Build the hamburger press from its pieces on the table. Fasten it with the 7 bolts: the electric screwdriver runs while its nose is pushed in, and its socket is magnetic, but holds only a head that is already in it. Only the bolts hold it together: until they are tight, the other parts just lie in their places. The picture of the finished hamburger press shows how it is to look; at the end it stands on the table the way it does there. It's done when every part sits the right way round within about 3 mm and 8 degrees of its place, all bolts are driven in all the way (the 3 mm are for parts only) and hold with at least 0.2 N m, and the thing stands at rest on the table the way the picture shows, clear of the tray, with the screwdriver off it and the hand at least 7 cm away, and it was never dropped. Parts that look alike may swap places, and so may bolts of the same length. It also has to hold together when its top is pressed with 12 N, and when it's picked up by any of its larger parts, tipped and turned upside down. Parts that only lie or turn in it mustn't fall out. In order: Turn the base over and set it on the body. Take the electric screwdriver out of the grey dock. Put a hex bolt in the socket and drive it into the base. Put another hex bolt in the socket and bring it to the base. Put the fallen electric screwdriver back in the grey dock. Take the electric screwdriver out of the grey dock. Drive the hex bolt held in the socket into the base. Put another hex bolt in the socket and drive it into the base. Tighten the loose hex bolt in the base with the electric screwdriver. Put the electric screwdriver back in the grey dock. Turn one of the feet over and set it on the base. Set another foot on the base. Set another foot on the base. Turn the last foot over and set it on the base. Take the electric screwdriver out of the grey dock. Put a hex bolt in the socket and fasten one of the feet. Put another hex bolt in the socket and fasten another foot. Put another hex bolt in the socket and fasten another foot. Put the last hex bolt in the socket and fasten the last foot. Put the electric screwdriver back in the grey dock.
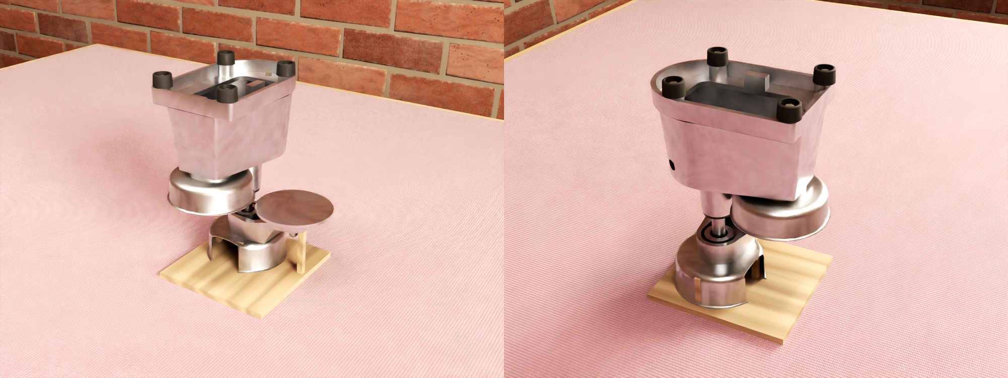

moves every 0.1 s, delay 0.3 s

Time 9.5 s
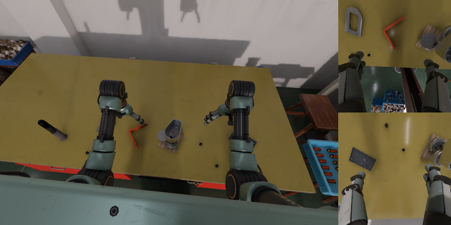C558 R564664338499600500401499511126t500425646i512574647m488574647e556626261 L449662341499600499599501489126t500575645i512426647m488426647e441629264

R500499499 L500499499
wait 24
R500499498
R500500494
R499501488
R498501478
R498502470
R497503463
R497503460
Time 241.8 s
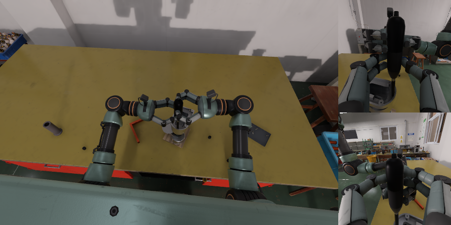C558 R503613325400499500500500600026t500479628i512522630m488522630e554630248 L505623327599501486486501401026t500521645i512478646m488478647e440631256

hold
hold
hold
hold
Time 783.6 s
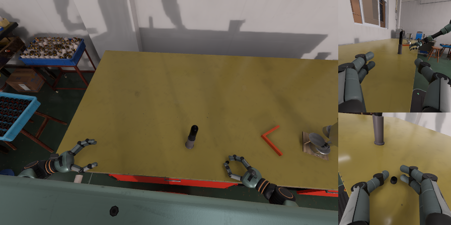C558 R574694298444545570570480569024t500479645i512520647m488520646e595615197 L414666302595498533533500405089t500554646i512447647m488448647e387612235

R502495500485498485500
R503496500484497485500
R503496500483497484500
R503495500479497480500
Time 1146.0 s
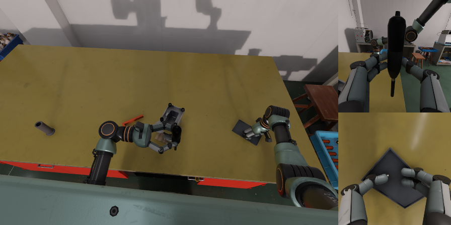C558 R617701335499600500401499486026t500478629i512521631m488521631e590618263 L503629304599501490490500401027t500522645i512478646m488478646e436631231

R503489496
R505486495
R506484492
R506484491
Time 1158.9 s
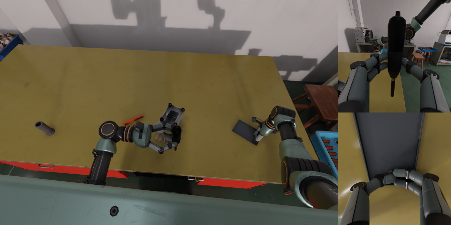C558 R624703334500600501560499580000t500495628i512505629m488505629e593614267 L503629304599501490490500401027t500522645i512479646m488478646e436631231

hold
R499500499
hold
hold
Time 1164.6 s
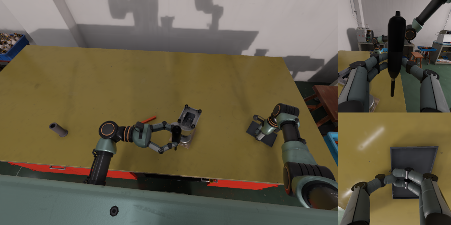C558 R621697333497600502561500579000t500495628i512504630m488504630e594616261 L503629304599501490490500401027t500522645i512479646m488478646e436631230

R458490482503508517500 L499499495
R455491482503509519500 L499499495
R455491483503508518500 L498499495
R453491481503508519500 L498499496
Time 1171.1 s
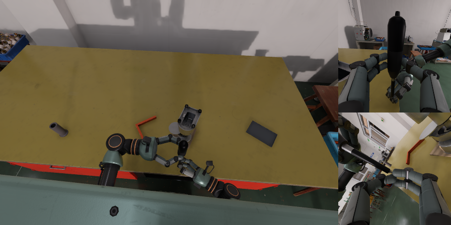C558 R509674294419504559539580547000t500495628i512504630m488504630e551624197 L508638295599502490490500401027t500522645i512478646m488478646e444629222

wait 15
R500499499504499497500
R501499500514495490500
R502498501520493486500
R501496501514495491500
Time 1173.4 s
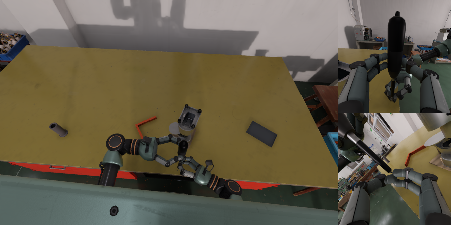C558 R509673294416505554544563563000t500495628i512504630m488504630e553625198 L508638295599502490490500401027t500522645i512478646m488478646e444629222

R500500499496501503500
R500502499
R500504499
hold
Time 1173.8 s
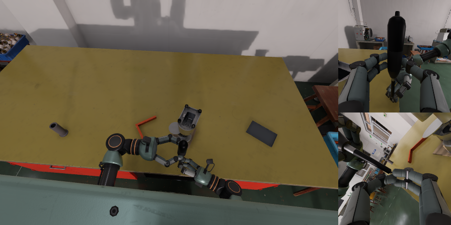C558 R509673294416504554536579549000t500495628i512504630m488504630e553625198 L508638295599502490490500401027t500522645i512478646m488478646e444629222

hold
hold
hold
hold
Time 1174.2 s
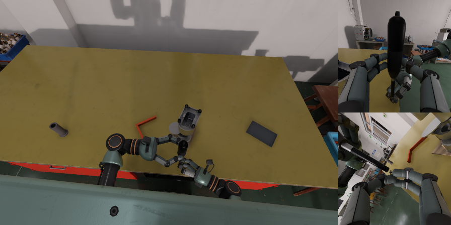C558 R509674294416504554536579550000t500495628i512504630m488504630e553625198 L508638295599502490490500401027t500522645i512478646m488478646e444629222

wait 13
R499499500501501499500
R499499500509509492500
R499498501518517485500
R500497499515514487500
R499495499506507495500
R499496499492502508500
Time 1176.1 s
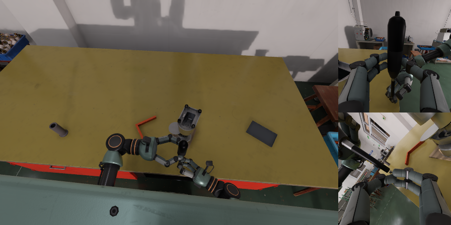C558 R508674294424506564550568554000t500495628i512504630m488504630e548623194 L508638295599502490490500401027t500522645i512478646m488478646e444629222

R499498499482501518500
R500499499486501515500
hold
R500501499
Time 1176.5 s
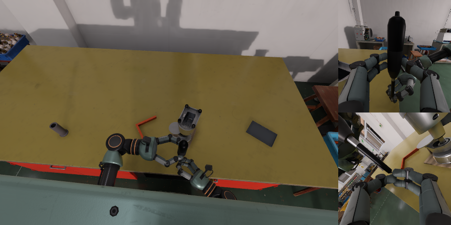C558 R508673294428505569548575545000t500495628i512504630m488504630e546621192 L508637295599502490490500401027t500522645i512478646m488478646e444629222

R500503500
R500503500
hold
hold
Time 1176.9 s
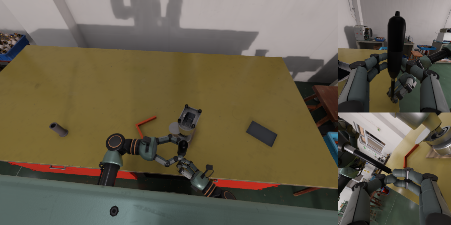C558 R509673294428504569544579542000t500495628i512504630m488504630e546622192 L508638295599502490490500401027t500522645i512478646m488478646e444629222

hold
hold
hold
hold
hold
hold
Li500520492
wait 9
R500499500504495497500
R501499500511486491500
R502498501515478488500
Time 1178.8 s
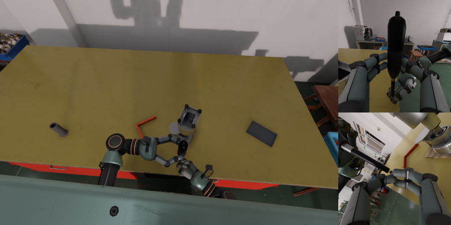C558 R509674294428504569544579542000t500495628i512504630m488504630e546622192 L508638295599502490490500401027t500522645i512478646m488478646e444629222

R503498502513476491500
R502498502508480495500
R501497501504488498500
R499496499495496502500
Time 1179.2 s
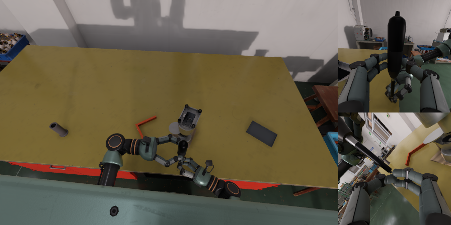C558 R508673294413504549540565565000t500495628i512504630m488504630e554626200 L508638295599502490490500400027t500522645i512478646m488478646e444629222

R498497497482500509500
R499497497478502511500
R500499498487501507500
R500500499497500502500
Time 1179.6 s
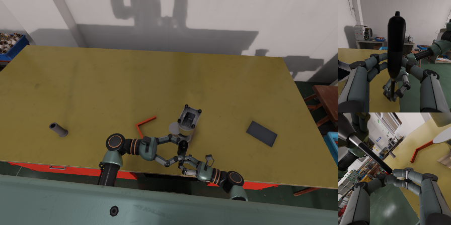C558 R509672294408504540531571563000t500495629i512504630m488504630e556628204 L508638295599502490490500401027t500522645i512479646m488478646e444629222

R500503500
R500504500
hold
hold
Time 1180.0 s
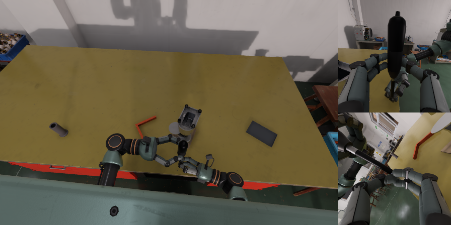C558 R508672293408503540527579555000t500495629i512504630m488504630e556628204 L508638295599502490490500401027t500522645i512479646m488478646e444629222

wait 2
Ri500498499
Rt500501499i500500499m500499500
Rt500496500i500504500m500504500
Rt500491501i500509501m500509501
Rt500490502i500509501m500509501
Rt500493501m500507501
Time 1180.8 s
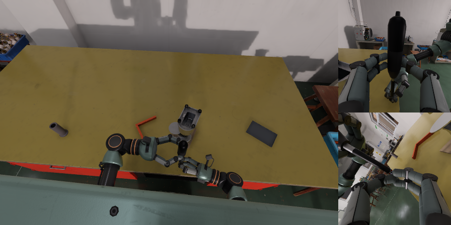C558 R509673293408503540527579555000t500494628i512505630m488505630e556628205 L508638295599502490490500401027t500522645i512479646m488478646e444629222

hold
hold
hold
hold
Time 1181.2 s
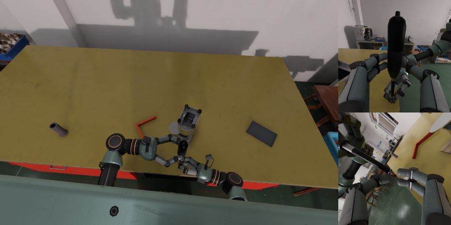C558 R509673293408503540527579555012t500485630i512514631m488514631e556628205 L508638295599502490490500401027t500522645i512479646m488478646e444629222

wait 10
R500501499 L500497499
R500502499i500501500 L500496499
R500503500 L500494499
R500503500t500499500m500501500 L500492499
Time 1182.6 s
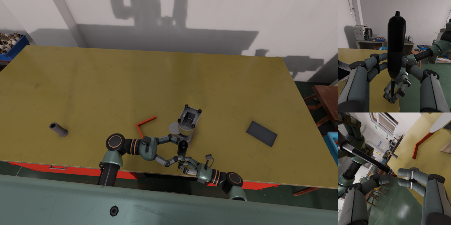C558 R509673294408503540527579555012t500485630i512514631m488514631e556628205 L508638295599502490490500401027t500522645i512479646m488478646e444629222

R503502501501500499500t500495500i500505500m500505500 L500488499
R508498502502499499500t500499500i500501500m500502500 L500484499
R513490504505498499500t500491500i500509500m500509500 L500480499
R517482507507497499500t500497500i500504500m500505500 L500476499
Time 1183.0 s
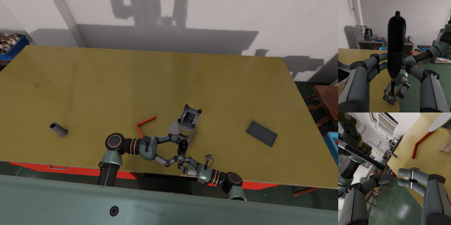C558 R509675294408503540527579555013t500484630i512515631m488514631e557628206 L508635295599502490490500401027t500522645i512479646m488478646e444629222

R521473511508497499500t500492500i500509500m500509500 L499473499
R524468514510496499500t500489501i500511500m500511500 L499471499
R525464516512495498500 L500470499
R525461517513495498500 L501471500
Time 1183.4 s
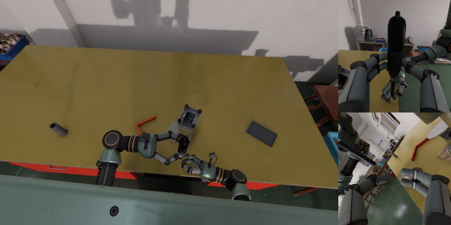C558 R514670296407502538526574562026t500478630i512521631m488521631e563629207 L508627295599502490490500400027t500522645i512479646m488478646e445629221

R524459520513494498500 L500473506
R521460521514494498500 L500478512
R518457523515494498500t500500499 L500483522
R516457523515494498500 L500488532500501499500t500478491
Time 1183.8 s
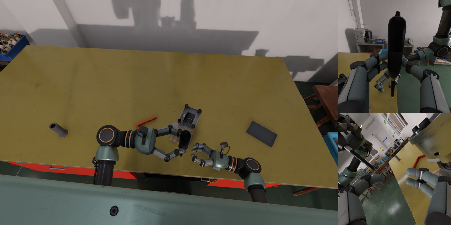C558 R525655302405499531524562575046t500468630i512531631m488531631e575628212 L508615295599502490490500400027t500522645i512479646m488478646e447629224

R512456525516493498500 L500493541
R507458527516493498500 L499497545
R502457529517492498500 L499499547500501500500
R497459528518493498500 L499499546
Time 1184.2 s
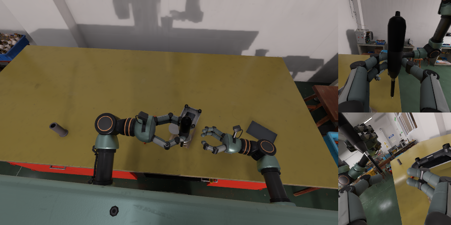C558 R533638311402497522518544588047t500467630i512531631m488532631e584628223 L508609305599501489489500401027t500522645i512479646m488478646e446632238

R491460528518493497500 L500500541
R486464526516493497500 L499501533500500500500
R479467523514494498500 L499500524
R474476518511495499500 L499500515501500500500
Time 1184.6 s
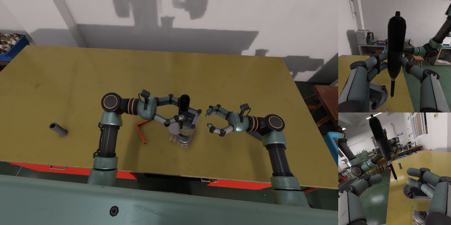C558 R533621323401497510510521597047t500467630i512532631m488532631e584627241 L508609325599501487487500401027t500522645i512479646m488478646e444631257

R473484511507497499500 L499500506
R475490505504499499500 Li500519493
R481495500 L500498498
R487498498
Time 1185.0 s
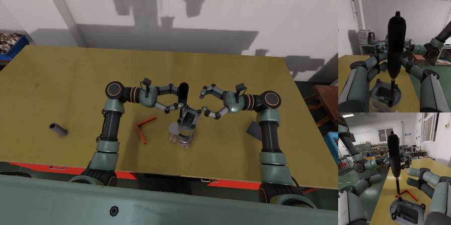C558 R525610332400498501501502600047t500467630i512532631m488532631e574626255 L509610334599501487487500401027t500522645i512479646m488478646e443629265

R493499498
hold
R499499499
hold
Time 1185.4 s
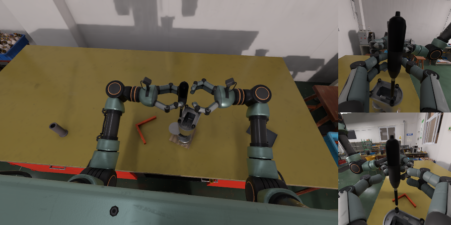C558 R518608333400499501501500600047t500467630i512532631m488532631e569627256 L509610334599501487487500401027t500522645i512479646m488478646e444629265

hold
hold
R500499499
hold
hold
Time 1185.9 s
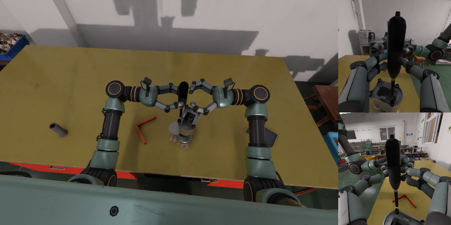C558 R517608333400499501501500600047t500467630i512532631m488532631e568627256 L509610334599501487487500401027t500522645i512479646m488478646e444629265

hold
hold
hold
hold
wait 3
